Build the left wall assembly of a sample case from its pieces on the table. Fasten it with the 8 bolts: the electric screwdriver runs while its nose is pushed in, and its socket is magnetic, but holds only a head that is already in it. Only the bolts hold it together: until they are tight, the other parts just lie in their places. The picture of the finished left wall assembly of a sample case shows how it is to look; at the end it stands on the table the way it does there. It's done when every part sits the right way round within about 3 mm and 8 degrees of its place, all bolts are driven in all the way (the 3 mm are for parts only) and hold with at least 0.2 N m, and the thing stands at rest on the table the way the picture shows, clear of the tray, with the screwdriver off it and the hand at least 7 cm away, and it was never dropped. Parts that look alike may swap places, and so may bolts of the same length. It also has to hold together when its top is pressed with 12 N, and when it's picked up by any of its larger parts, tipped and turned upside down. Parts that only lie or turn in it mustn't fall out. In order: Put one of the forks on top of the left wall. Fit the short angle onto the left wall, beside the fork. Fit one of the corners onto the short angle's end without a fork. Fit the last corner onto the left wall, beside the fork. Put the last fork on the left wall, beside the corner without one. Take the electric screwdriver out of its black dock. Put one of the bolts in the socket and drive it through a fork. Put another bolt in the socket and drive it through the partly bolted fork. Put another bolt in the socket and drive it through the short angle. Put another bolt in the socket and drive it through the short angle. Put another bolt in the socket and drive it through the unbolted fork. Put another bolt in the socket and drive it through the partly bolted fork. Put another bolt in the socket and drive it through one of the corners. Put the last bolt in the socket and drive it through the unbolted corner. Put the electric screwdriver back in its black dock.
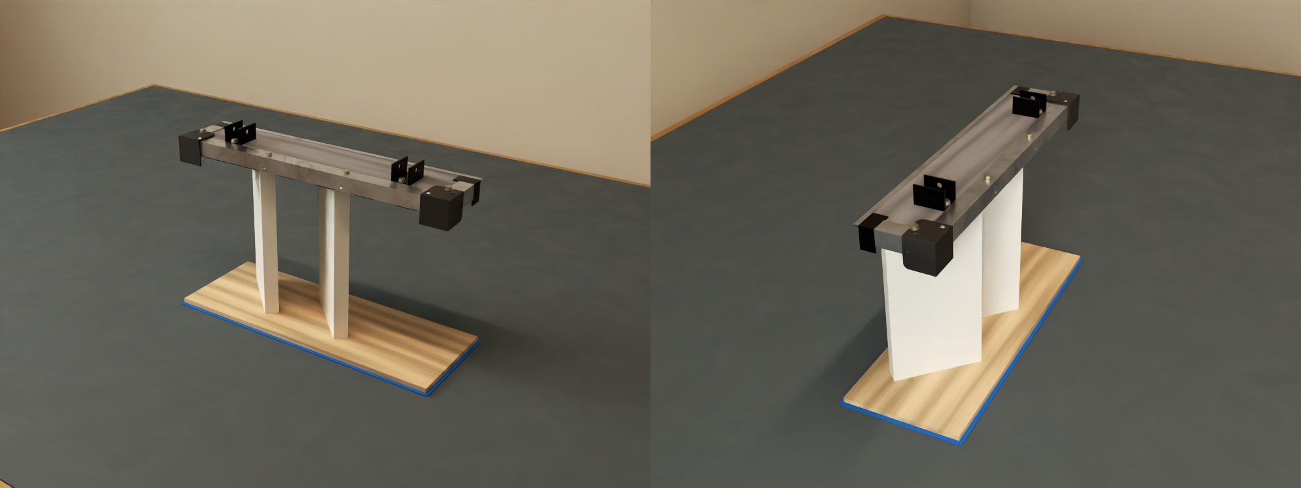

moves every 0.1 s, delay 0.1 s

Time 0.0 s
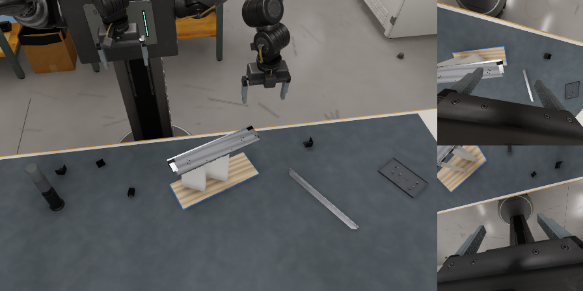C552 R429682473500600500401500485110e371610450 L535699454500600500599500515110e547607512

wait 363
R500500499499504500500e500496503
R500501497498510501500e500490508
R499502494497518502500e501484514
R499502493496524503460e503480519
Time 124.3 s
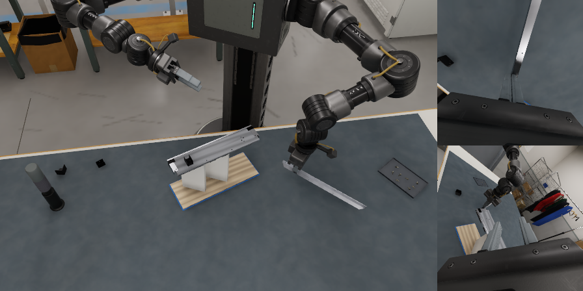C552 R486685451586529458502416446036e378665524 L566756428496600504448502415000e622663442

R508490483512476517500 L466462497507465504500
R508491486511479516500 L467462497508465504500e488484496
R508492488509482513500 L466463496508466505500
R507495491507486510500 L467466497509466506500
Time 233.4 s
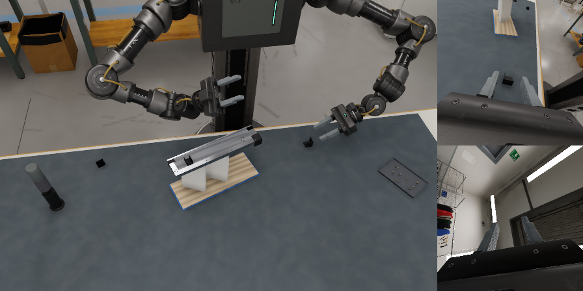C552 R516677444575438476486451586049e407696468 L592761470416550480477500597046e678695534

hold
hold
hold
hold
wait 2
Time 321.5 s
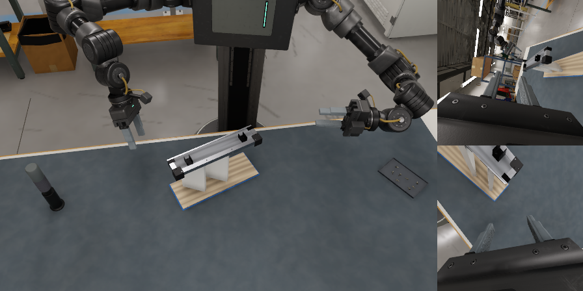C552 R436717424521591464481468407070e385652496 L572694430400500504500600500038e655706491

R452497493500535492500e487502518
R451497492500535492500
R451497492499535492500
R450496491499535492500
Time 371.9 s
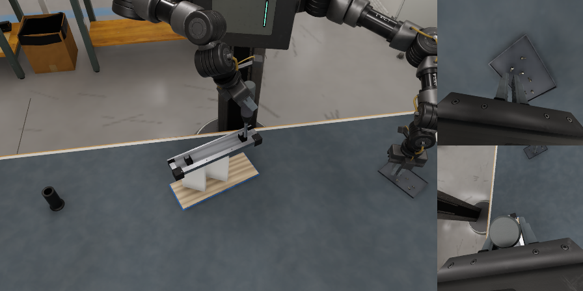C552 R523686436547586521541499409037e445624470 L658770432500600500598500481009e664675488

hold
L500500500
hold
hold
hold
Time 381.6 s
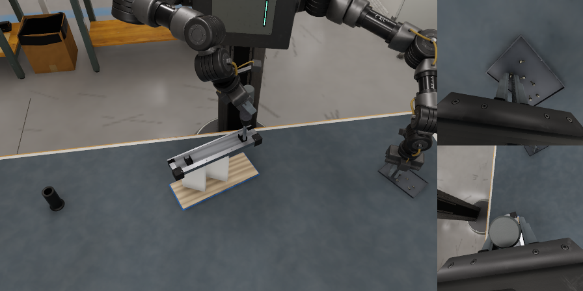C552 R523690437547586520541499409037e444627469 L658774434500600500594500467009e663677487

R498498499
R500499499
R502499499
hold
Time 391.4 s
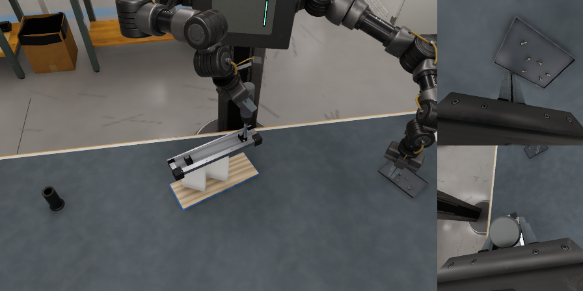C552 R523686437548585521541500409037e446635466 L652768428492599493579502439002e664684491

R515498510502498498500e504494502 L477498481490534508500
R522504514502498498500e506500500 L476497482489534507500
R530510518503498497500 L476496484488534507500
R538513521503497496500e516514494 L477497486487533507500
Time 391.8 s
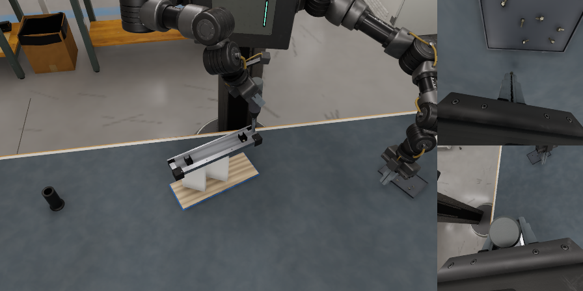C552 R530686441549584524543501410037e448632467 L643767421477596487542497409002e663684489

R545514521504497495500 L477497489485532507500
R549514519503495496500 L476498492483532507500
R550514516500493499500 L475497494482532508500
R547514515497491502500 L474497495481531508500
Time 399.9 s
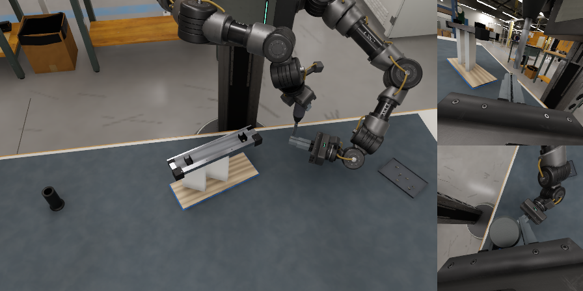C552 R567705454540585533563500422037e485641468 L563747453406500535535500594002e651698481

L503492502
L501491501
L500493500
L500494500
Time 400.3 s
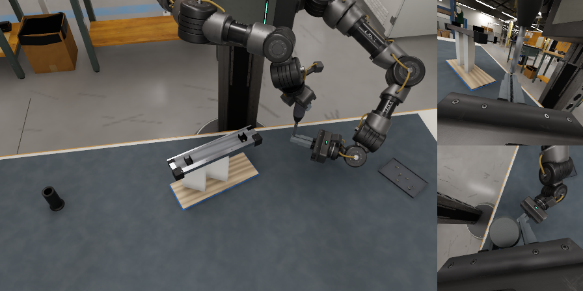C552 R567705454540585533563500422037e485641468 L564745454407500536536500593002e652696481

L500495500
L500495500
hold
L501497500
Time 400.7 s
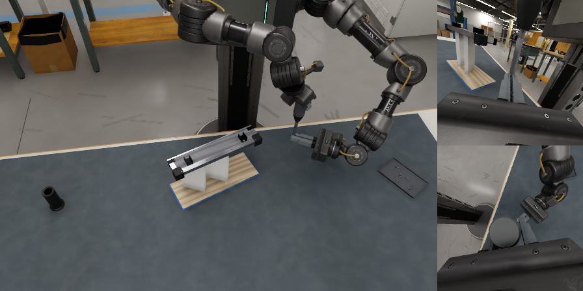C552 R567704454541585533563500422037e485640468 L564743454407501536536500593002e653695481

hold
hold
L499498500500500501509
hold
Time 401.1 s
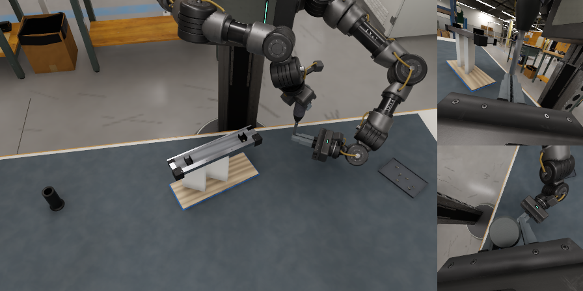C552 R567704454541585533563500422037e485640468 L564743453407500536536500593003e653694481

hold
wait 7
L500498501
L500497501
L501496500
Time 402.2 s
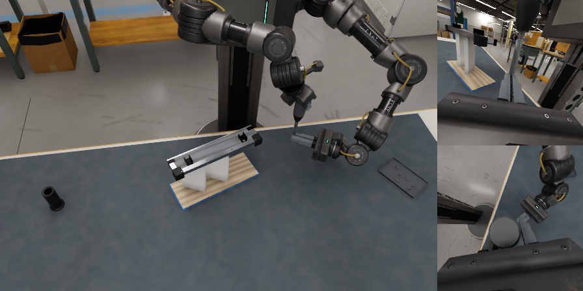C552 R567704454541585533563500422037e485640468 L564743453407500536536500593003e653694481

R499501501499500500500
L501496499
hold
hold
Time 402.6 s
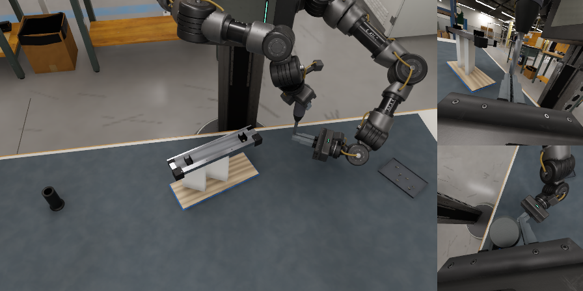C552 R567704454541585532563499422037e485640468 L565742453407499536536500593003e653694482

L500498501
hold
hold
hold
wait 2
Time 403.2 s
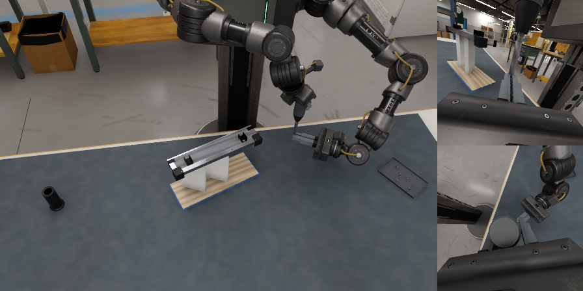C552 R567704454541585532563499422037e485640468 L565742453407500536536500593002e654694482

hold
L500498500
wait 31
L500499501500500500515
L500500501500500500507
hold
R500501500 L500501500
L500502500
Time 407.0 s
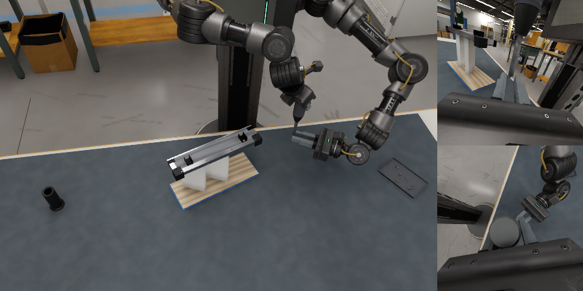C552 R567704454541585532563500422037e485641468 L565742453407501536536500593011e654694482

R500499500 L500502501
R499495500 L502504500
R499487500 L506509499
R495480499 L512512497
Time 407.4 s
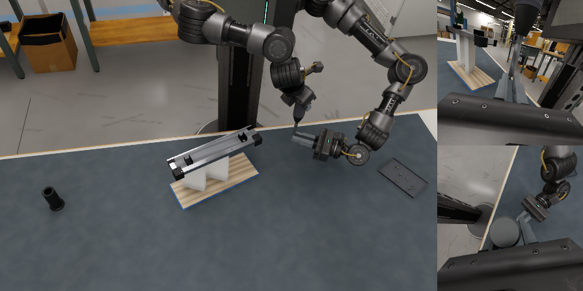C552 R567705454540586532563499422037e485641468 L565743453407500536536500593011e653694482

R489479498 L518508493501499499500
R480482495499499500500 L519504491504498497500
R470483492498498501500 L515503491508496494500
R461483489498498501500 L510504492513493491500
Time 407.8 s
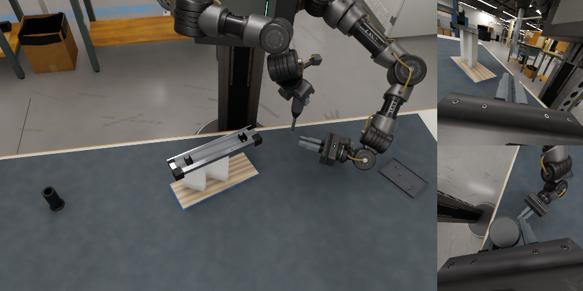C552 R563697453540586532563499423037e482636468 L572746451406501535535497594009e653695482

R455482488497499501500 L507505492517491487500
R452480488497499501500 L507506491521489484500
R452480489498499501500e465479505 L506506489524488482500
R452481490 L509508489526487480500
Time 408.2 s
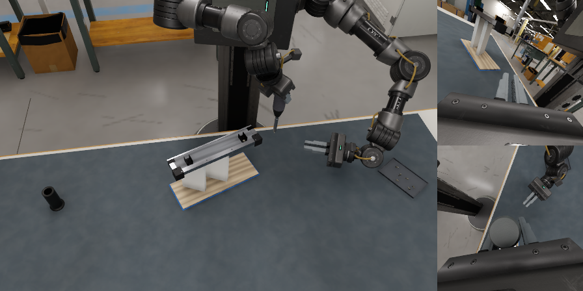C552 R546690448539588529565497424037e468629468 L575748447404510525521471593009e657693485

R456481490501501500500 L510508489526487480500
R460483491502501500500 L511507490526486480500
R467486491503502499500 L512508490527486481500
R475491493 L514507489527485481500
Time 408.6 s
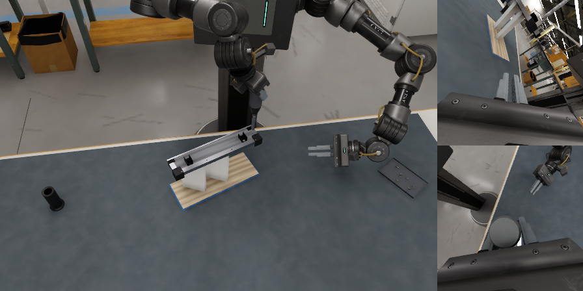C552 R528683444538587530564498424037e455623470 L579752442405529514492436577009e661689488

R483498495502501499500 L516507488526484482500
R490505497 L517505488526483483500
R495511499 L520505489526482484500
R499511500 L521503489525481485500
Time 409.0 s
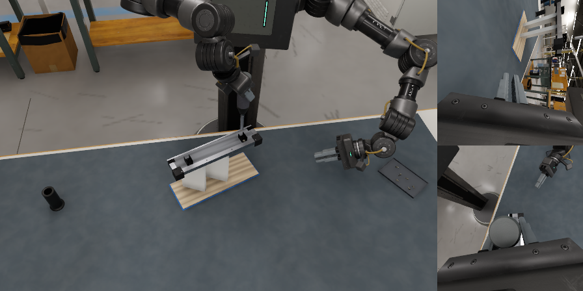C552 R520683441540586532563499423037e450623470 L587755437414550508456418537009e662684488

L523503490525479485500
L524501490524478485500
L526500490523478486500
L527500489523477487500
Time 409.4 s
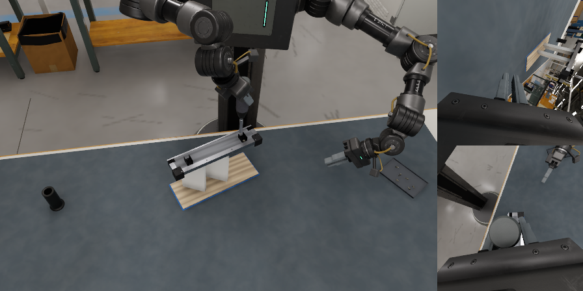C552 R520686441540586532563499423037e450625470 L595756433423563504437423497009e663682488

L529500490523476487500
L530500491521475487500
L532501491520474487500
L532501492519473488500
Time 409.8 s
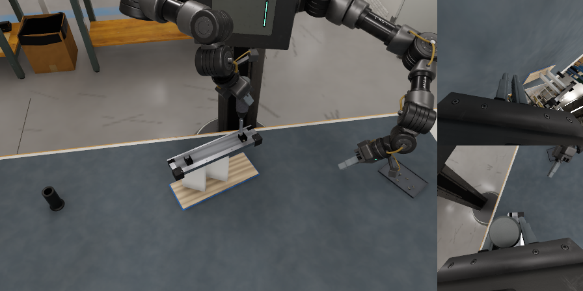C552 R519686441540586532563499423037e450624470 L607756429434575502433443452009e662679486

L532501494518472488500
L534502496517471487500
L536503497516471487500
L537504499514470487500
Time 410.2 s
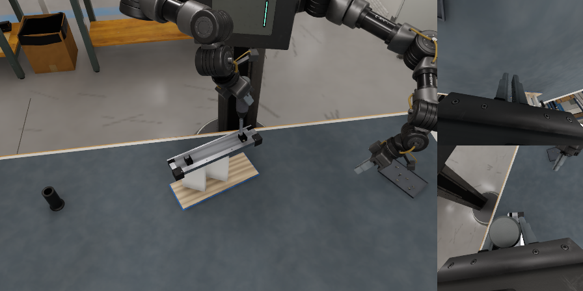C552 R520686441540586532563499423037e450624470 L621757426448585499452470417009e662677486

L537505502512470486500
L539506504511469485500e504494505
L540507505509468485500
L541507506507469485500
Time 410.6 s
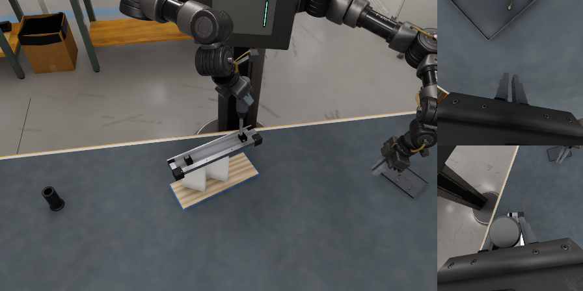C552 R520686441540586532563499423037e450624470 L636759426466594497489493401009e663675487

L540507508506469485500
L537505508506471486500
L533505508505475488500
L528506507504479490500
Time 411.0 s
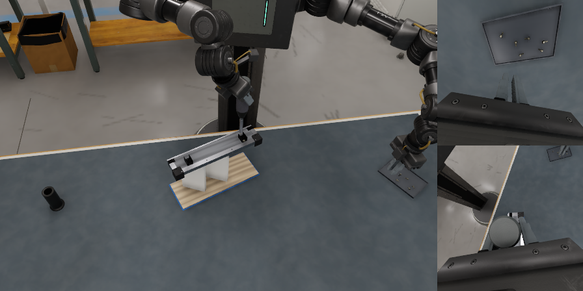C552 R520686441540586532563499423037e449624470 L653762429487599496532501405009e665675489

L521509506503485492500
L513513504502490494500
L506517502
L501515501
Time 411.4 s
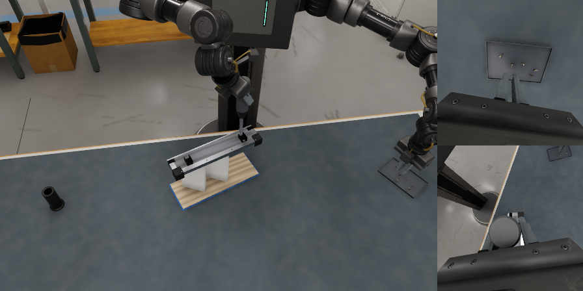C552 R520686441540586531563499423037e449624470 L662766432499600499553500415009e664676489

hold
L500501501500500500500
hold
hold
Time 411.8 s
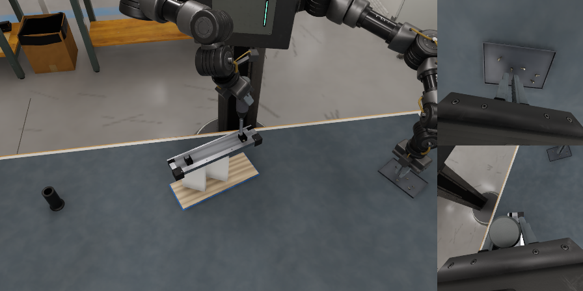C552 R520686441540586532563499423037e449624470 L662770432500600500554500416009e664678488

hold
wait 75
R500500501 L500501500500501500500
R501502502 L501502501500503500500
R501504502 L501504502500504500500
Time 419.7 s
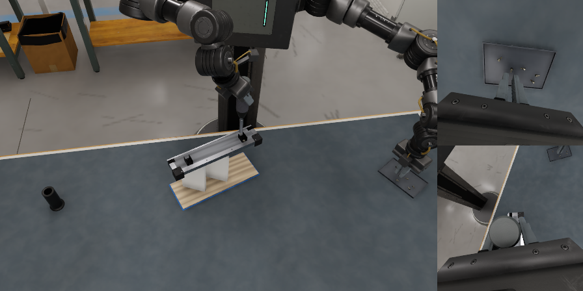C552 R520686441540586531563499423037e449624470 L662770432500600500553500415009e664678488

R501505501 L502504502500504500500
R500506500 L501504501500504500500
R499505500 L500504501500502500500
R499505500 L500504501
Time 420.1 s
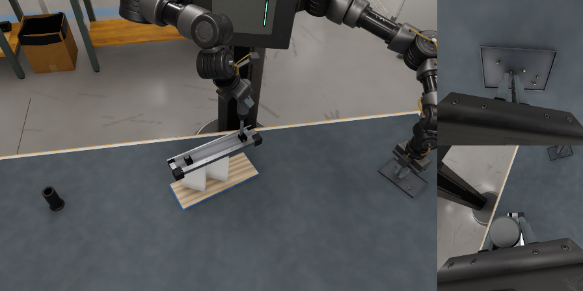C552 R520689441540586532563499423037e449626469 L663772432500600500548500413009e663679488

R500504499 L500504500
R501503500 L500505500
R501501501 L500505500
R500500503 L500504500
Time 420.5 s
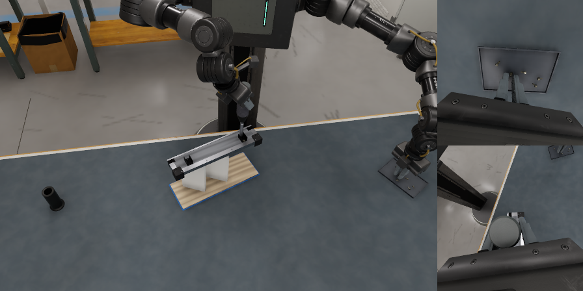C552 R520691441540586532563499423037e449628468 L663774433500600500549500413009e663680488

R498499503 L499502500
R497500501 L499503501
R498501498 L499502501
R500501498
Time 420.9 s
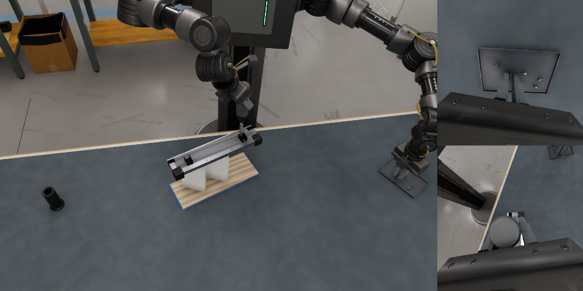C552 R520691442541586531563498423037e447628468 L663774432500600500549500413009e663680488

R502502498
R503501501
R502500503
R499500503
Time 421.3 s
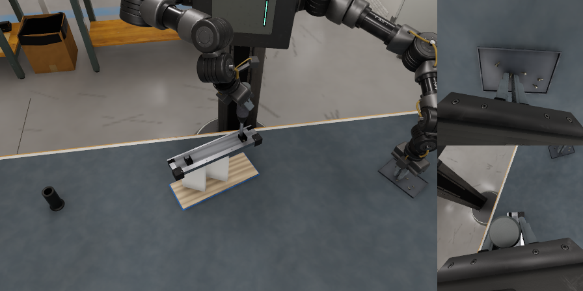C552 R520691441540586531563499423037e449628468 L663774433500600500549500413009e663680488

R497501501
R497500500
R500500499
hold
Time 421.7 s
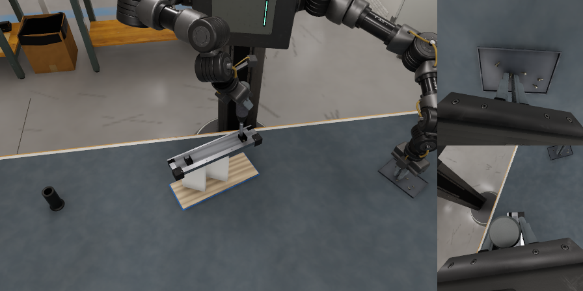C552 R520691442541586531563498423037e447629468 L663774433500600500549500413009e663680488

hold
hold
hold
hold
Re504517494 Le499521505
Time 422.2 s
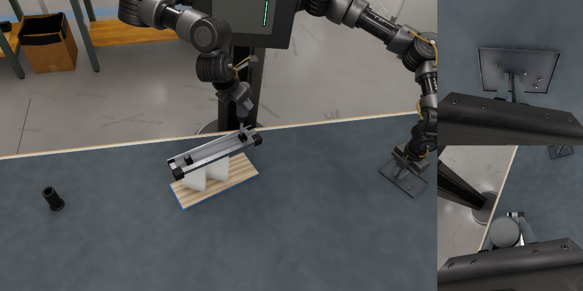C552 R520691441540586531563498423037e448628468 L663774433500600500549500413009e663680488

R500501500 L500502500500500500503
R500503500 L500504501500500500503
R500504500 L500505501500500500497
hold
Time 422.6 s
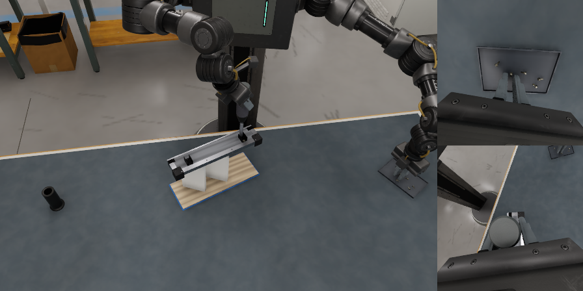C552 R520691442540586531563498423037e449633467 L663774432500600500549499413011e663685489

R500504500
hold
R501504499
L502506499
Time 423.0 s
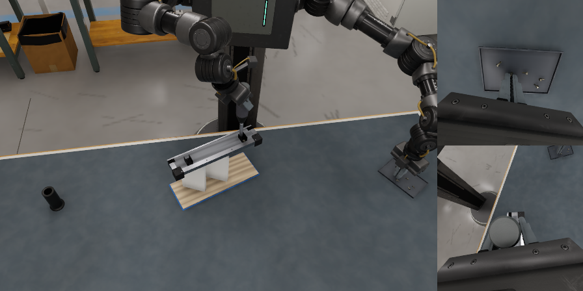C552 R520692442541586531563498423037e448633466 L662774433500600500549500413003e663685489

R501504500
R501505500
hold
hold
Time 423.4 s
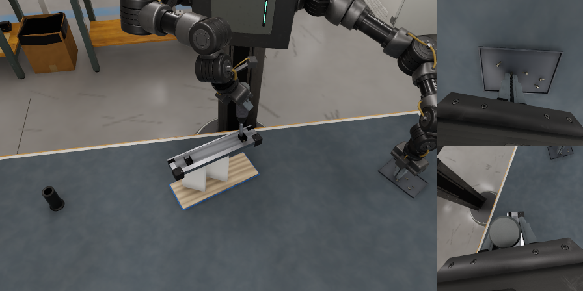C552 R520692442541586531563497423037e448634466 L662774433500600500549500413003e663685489

R501504499
R501505499
L502507498500500500495
hold
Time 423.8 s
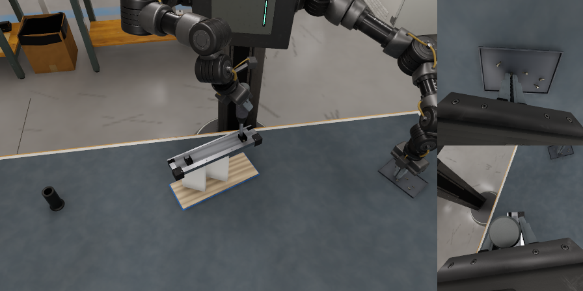C552 R520692442541586531563498423037e448634466 L662774433500600500549500413003e663685489

R501505499
L501506499
L501506499
hold
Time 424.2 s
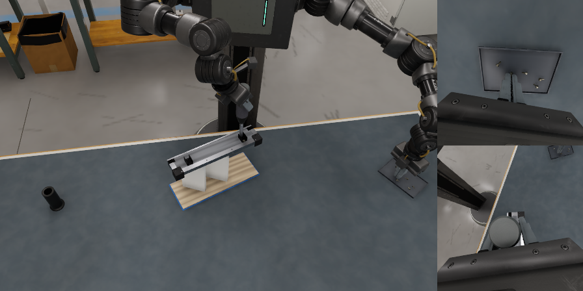C552 R520692442541586531563498423037e448634466 L663774433500600500549500413002e662685489

hold
R501505500 L501507499
hold
hold
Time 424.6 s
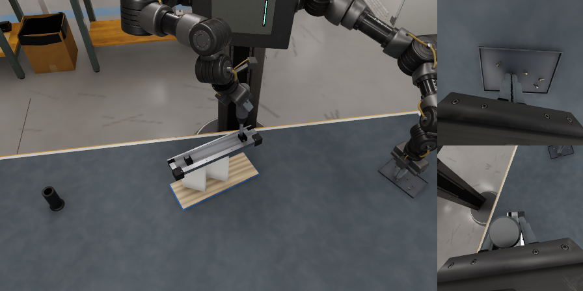C552 R520693442541586531563498423037e448634466 L663774433500600500549500413002e662685489

L501506499
hold
L501507499
R501505499
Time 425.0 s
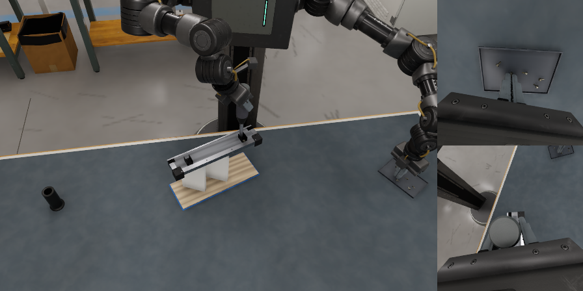C552 R520693442541586531563498423037e448634466 L663774433500600500549500413002e662685489

L501506499
hold
L501507499
hold
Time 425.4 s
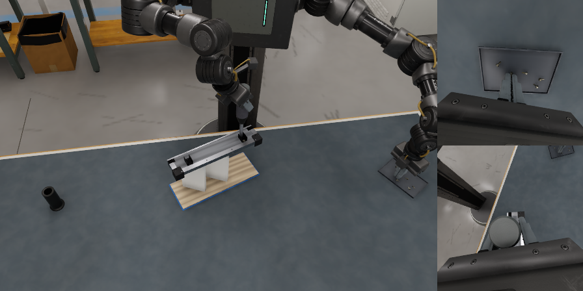C552 R520693442540586531563498423037e449634466 L663774433500600500549500413002e662685489

hold
hold
hold
Re504517494 Le496520503
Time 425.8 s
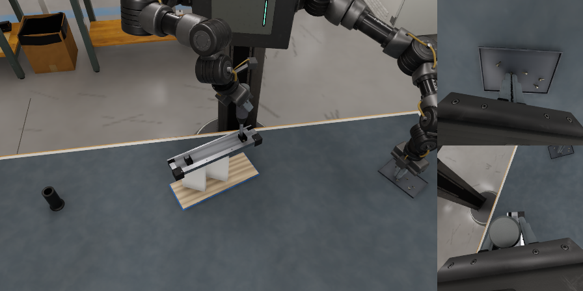C552 R520693442541586531563498423037e448634466 L663774433500600500549500413002e662685489

hold
hold
hold
hold
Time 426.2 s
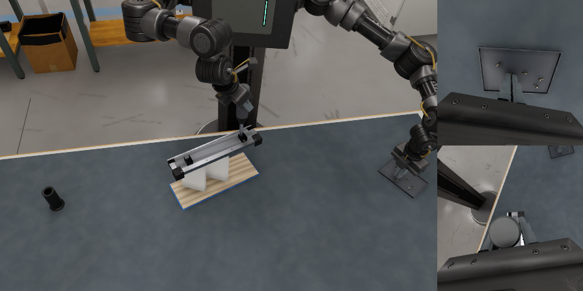C552 R520693442541586531563498423037e449638465 L663774433500600500549500413002e662690490

hold
hold
hold
hold
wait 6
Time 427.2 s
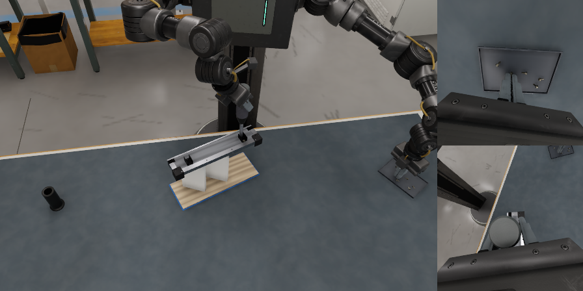C552 R520693442541586531563498423037e449638465 L663774433500600500549500413002e662690490

hold
hold
hold
hold
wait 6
